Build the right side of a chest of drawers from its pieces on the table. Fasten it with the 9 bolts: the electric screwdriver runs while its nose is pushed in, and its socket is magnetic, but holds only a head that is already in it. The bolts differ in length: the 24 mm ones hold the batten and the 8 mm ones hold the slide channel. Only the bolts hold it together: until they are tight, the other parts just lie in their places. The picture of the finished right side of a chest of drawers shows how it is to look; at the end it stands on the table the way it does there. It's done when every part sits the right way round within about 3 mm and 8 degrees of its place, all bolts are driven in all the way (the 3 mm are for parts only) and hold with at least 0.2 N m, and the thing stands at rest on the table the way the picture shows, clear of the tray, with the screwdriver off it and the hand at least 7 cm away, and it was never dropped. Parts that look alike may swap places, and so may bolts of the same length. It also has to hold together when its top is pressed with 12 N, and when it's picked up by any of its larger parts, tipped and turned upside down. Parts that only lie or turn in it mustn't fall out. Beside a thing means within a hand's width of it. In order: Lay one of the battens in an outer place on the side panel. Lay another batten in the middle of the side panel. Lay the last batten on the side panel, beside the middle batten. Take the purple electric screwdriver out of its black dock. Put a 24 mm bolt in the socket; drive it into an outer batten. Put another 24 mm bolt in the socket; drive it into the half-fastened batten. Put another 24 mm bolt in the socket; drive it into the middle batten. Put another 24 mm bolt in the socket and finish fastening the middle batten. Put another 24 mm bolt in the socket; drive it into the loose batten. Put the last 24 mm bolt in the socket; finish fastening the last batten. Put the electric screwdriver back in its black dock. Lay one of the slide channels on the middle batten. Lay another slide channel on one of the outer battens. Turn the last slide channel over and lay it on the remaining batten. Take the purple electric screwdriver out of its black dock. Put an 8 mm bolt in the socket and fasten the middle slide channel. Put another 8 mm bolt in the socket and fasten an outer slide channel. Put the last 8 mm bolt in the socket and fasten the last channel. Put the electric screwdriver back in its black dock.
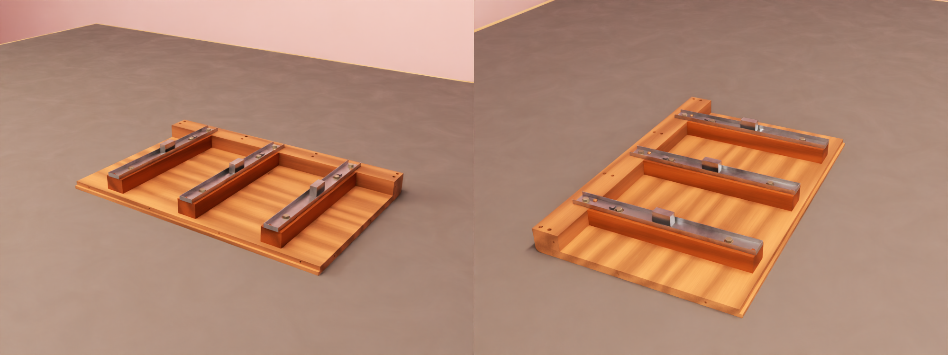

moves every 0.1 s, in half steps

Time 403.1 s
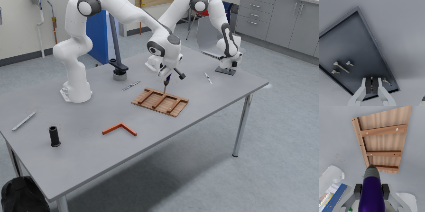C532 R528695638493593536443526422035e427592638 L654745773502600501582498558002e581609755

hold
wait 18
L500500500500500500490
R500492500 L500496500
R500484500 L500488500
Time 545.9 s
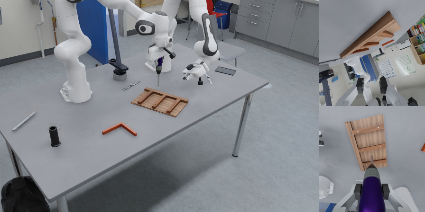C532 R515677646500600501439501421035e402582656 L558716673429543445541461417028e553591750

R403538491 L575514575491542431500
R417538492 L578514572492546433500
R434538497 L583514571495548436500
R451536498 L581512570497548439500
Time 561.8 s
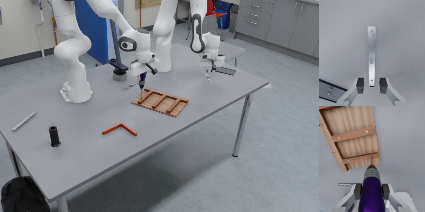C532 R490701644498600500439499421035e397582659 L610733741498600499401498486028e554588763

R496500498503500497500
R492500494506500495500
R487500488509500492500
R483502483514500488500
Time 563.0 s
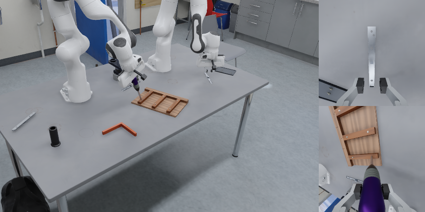C532 R480703633524593527444536425035e389581655 L610733741498600499401498486028e554588763

R493500492503500500500
R493492495
R493480495500500500500
R492466491
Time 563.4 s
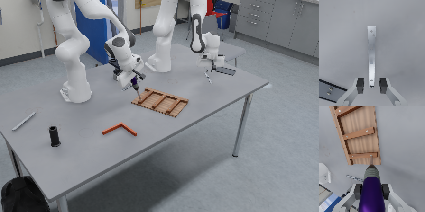C532 R479702632524593527444536425035e386581656 L610734741498600499401498486028e554588763

R491462489
R491466489
R495476494
hold
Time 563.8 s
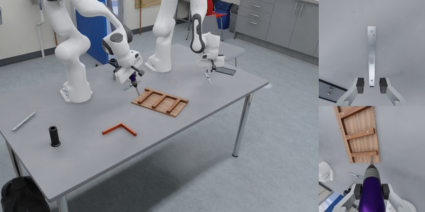C532 R477695631525593527444537426035e379582659 L610733741498600499401498486028e554588763

hold
hold
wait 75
R499496498
R500488497
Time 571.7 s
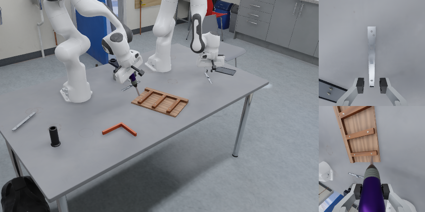C532 R477695631524593527444536425035e379582659 L610733741498600499401498486028e554588763

R500480494
R498472486498502501500
R494466468500504503500
R493464446500508506500
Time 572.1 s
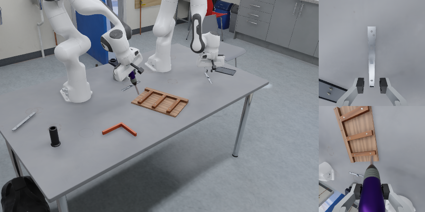C532 R476690627524593526443535426035e376583661 L610733741498600499401498486028e554588763

R488466425500510506500
R484472411498512507500
R478476401498514510500
R469478397496516511500
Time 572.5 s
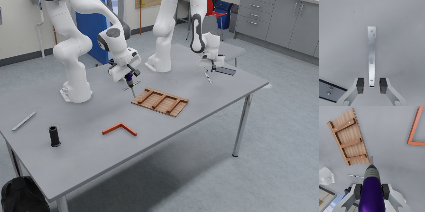C532 R472684607520595523434530432035e378582660 L610733741498600499401498486028e554588763

R458480399496516511500
R445482405497516508500
R433484413497516508500
R428484417495516510500
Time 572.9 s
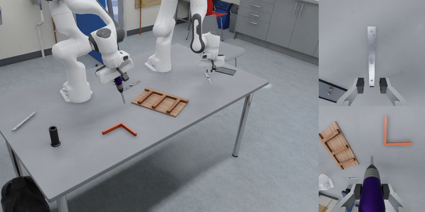C532 R462680590517597519426525438035e380582659 L610733741498600499401498486028e554588763

R424484421495516510500
R418482426495516510500
R413480433495516510500
R412480438495514510500
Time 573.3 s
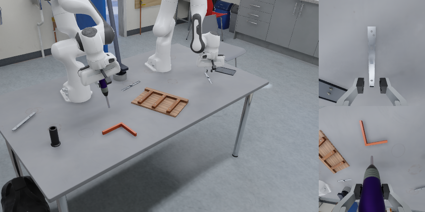C532 R443677573512598514417517448035e379582660 L610733741498600499401498486028e554588763

R411482442495514507500
R405484448495516507500
R400484446494516508500
R402484445494516508500
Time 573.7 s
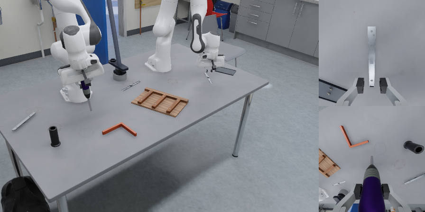C532 R423673561508599509411511456035e378582661 L610733741498600499401498486028e554588763

R402486442495516510500
R404484440495516510500
R404482438494516508500
R405484436492516507500
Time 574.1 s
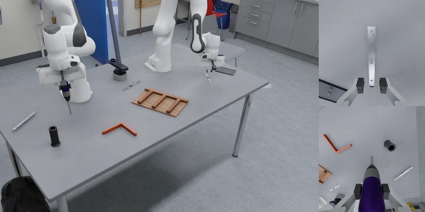C532 R403670549503600505406505467035e379582658 L610733741498600499401498486028e554588763

R411492440492514507500
R426502448494512505500
R443512459495510504500
R462520472497506503500
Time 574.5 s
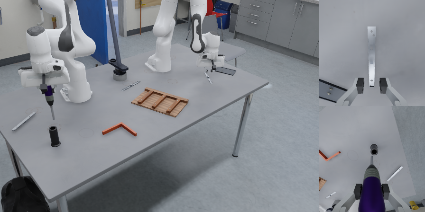C532 R388672539500600502403501475035e381582651 L610733741498600499401498486028e554588763

R479522481497504503500
R493520492
R499514498
hold
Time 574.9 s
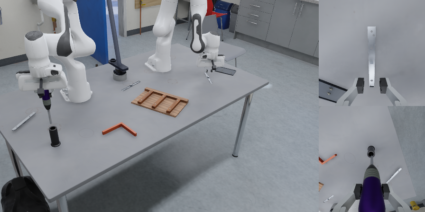C532 R386675538499600501403500476035e383582648 L610733741498600499401498486028e554588763

hold
hold
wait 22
R501500502
R503504500
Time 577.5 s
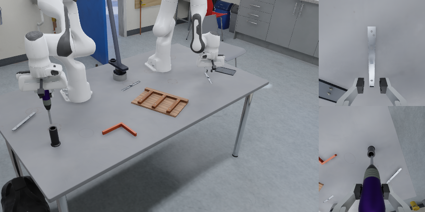C532 R387676538500600501403500476035e383582648 L610733741498600499401498486028e554588763

R503512500
R504520502
R504528502
R504534502
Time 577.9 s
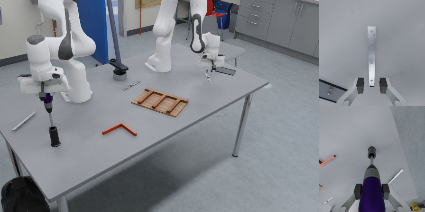C532 R387681538499600501403500476035e383582646 L610733741498600499401498486028e554588763

R501542502
R500548500
R500554500
R500556500
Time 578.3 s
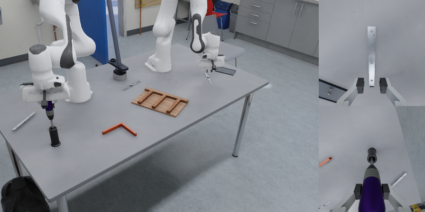C532 R387690538499600501403500476035e386582641 L610733741498600499401498486028e554588763

R500552500
R501550502
R502540499
R500530500
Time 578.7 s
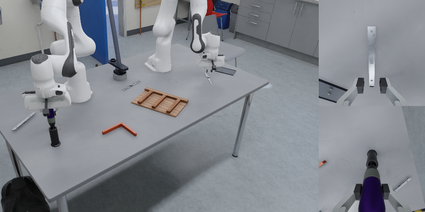C532 R387701538499600501403500476035e389584634 L610733741498600499401498486028e554588763

R500522500
R500520500
R500516500
R500510500
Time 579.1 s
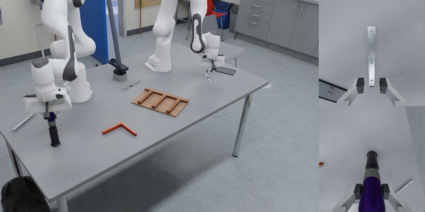C532 R387705538499600501403500476035e391585631 L610733741498600499401498486028e554588763

R500504500
hold
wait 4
R501502502500500500525
hold
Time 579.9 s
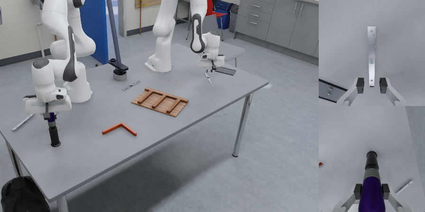C532 R387706538499600501403499476039e391585630 L610733741498600499401498486028e554588763

hold
hold
R499498498
R499492498
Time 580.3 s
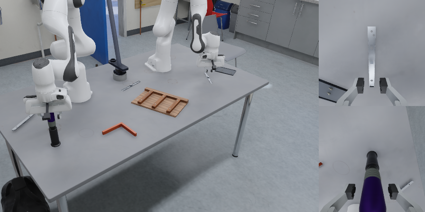C532 R388706538499600501403499476060e391585630 L610733741498600499401498486028e554588763

R500484500
R500472500
R500462500
R500450500
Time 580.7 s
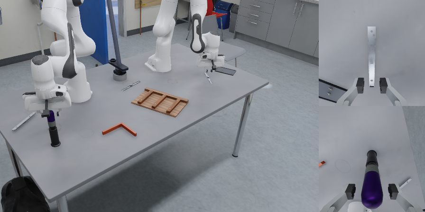C532 R388701538499600500403499476060e389584634 L610733741498600499401498486028e554588763

R500448500
R500452500
R500460500500500500500
R500472500
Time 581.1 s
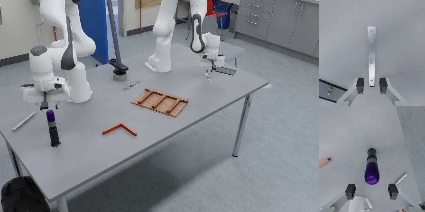C532 R388691538499600500403499476060e386582641 L610733741498600499401498486028e554588763

R500482500
hold
hold
hold
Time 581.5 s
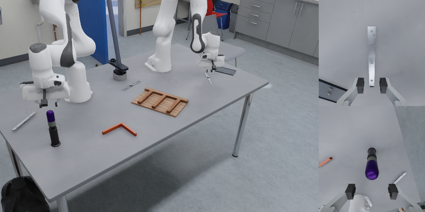C532 R388689538499600500403499476060e385582642 L610733741498600499401498486028e554588763

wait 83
L500502500
L500508500
L498516501
L500526503
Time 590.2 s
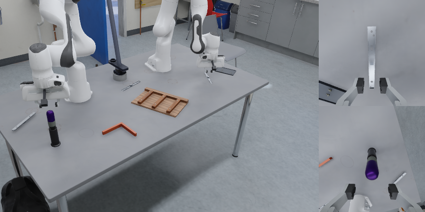C532 R388689538499600500403499476060e385582642 L610735741498600499401498486028e555589762

L500530503503500500500
L501532502
L500528500
L500526500
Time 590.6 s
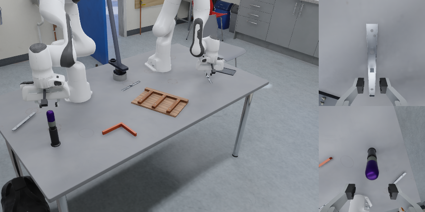C532 R388689538499600500403499476060e385582642 L610741741498600500401498486028e562593759

L500520500
L500514500
L500506500500500500472
L500502500
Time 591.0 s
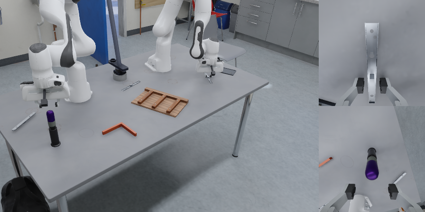C532 R388689538499600500403499476060e385582642 L610744741498600500401498486028e565595758

hold
hold
hold
hold
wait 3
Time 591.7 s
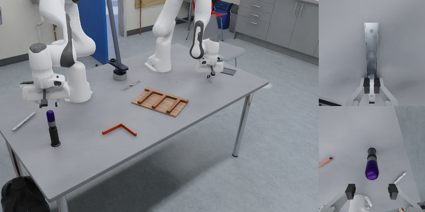C532 R388689538499600500403499476060e385582642 L610745741498600500401498486007e565595758

hold
hold
Le506500513
hold
hold
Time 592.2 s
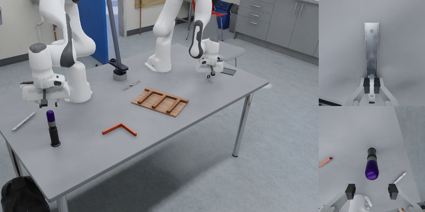C532 R387689538499600500403499476060e385582642 L610744741498600500401498486007e566595759

R500500500
hold
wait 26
R498500501500500500468
R494500505 L500492500
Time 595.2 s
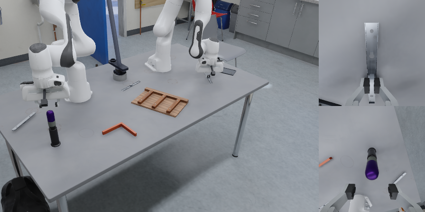C532 R387689538499600500403499476060e385582642 L610744741498600500401498486007e566595759

R485500513500502500500 L502484499
R471500528500506500500 L502472496500502500500
R457500542500510500500 L498464491500508500500
R441502554500512500500 L492458475500520500500
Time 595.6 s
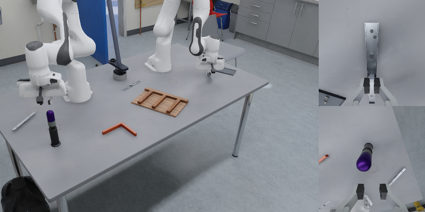C532 R380689545499600500402499481028e382582647 L609738740498600500401498490007e561592761

R430502560500514500500e482500555 L487460458500534500500
R422500559500514500500 L483468438500548500500
R419500556500514500500 L479476423500560500500
R409500557502516499500 L470484410500574500500
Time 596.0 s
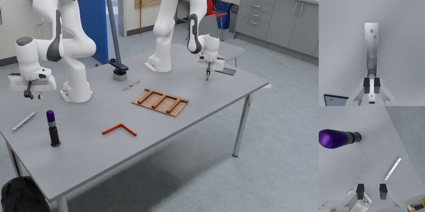C532 R364689557500600500400500491028e379582659 L605732726499600501404498528007e553588761

R404500557502516499500 L461488406498584501500
R405502553500516500500 L453492409498584501500
R413508546501516502500 L447494414498582501500
R424520544501516502500 L434496417500584500500
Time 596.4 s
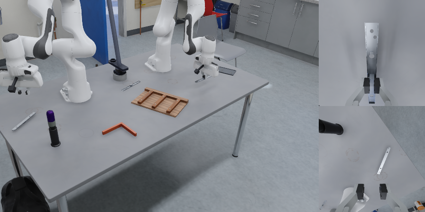C532 R345690568500600500400500503028e377583666 L595731707499600502438498579007e551588757

R439532545501516502500 L424494421500586500500
R457550548501516502500 L419494425498584501500
R471566549500514500500 L421494430498582501500
R481580551500516500500 L417494434498584501500
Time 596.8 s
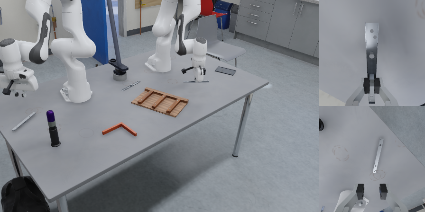C532 R337701578501600500401501514028e377583664 L578729692501600502496498600007e548588753

R486588551500516500500 L412492438498586501500
R491590550501516502500 L411492442498584501500
R494584545498514501500 L412492447498580501500
R496574535498510501500 L414494450501576502500
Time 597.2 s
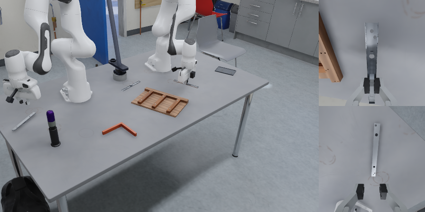C532 R335719587501600500403501525028e375582651 L559727680502600501555498584007e545588750

R495566528500508500500 L418494451501574502500
R496558520 L419494449498574501500
R496552514501504502500 L416494443498578501500
R499538508 L417494434498582501500
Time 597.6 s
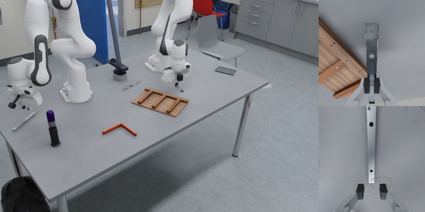C532 R334731592500600501404500528028e378585631 L541726669502600501591497540007e545590746

R501526504 L416492427501584502500
R499512498 L422492428500582500500
L429496430498578501500
L439506436498568501500
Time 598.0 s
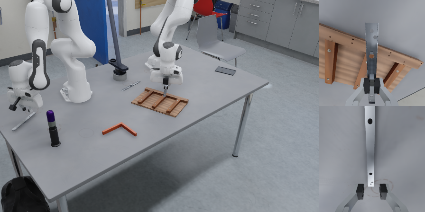C532 R334733592500600501404500528028e378587625 L527725656503600500599497488007e549595737

R502500499 L449516444498556501500
L463522460498540501500
L479524476500526500500
L491522489500512500500
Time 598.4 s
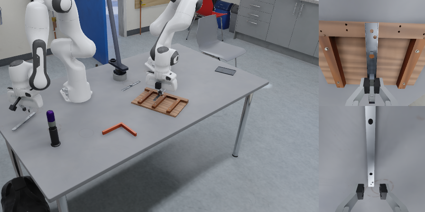C532 R334733592500600501404500528028e378587625 L519730647502600499590498456007e553603728

L497520497500504500500
L502512499
hold
hold
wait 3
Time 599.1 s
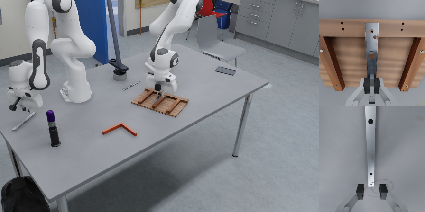C532 R334733592500600501404500528028e378587625 L519732646502600499590498456007e554605727

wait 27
L500504500
L499508498498502501500
L499512498
L500514497
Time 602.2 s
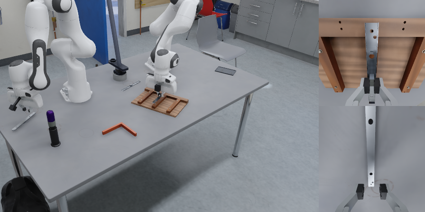C532 R334733592500600501404500528028e378587625 L519733646501600498589498455007e555606726

L500518500
L500518500
L500514500
L500508500
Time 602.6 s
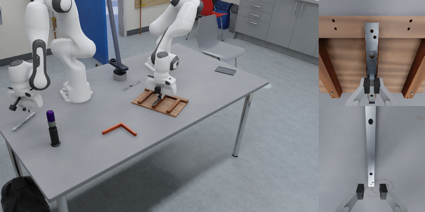C532 R334733592500600501404500528028e378587625 L519737646501600499589498455007e555608724

hold
hold
hold
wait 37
L502500499
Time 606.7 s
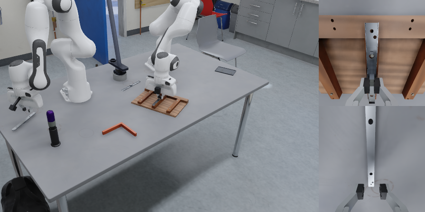C532 R334733592500600501404500528028e378587625 L519737646501600498589498455007e555608723

L502502499
L502504499
L500504500
L500504500
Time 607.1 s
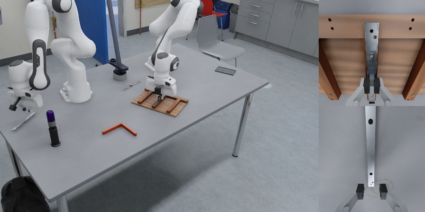C532 R334733592500600501404500528028e378587625 L519738646501600498589498455007e555609723

L500504500
L500506500
L500506500
hold
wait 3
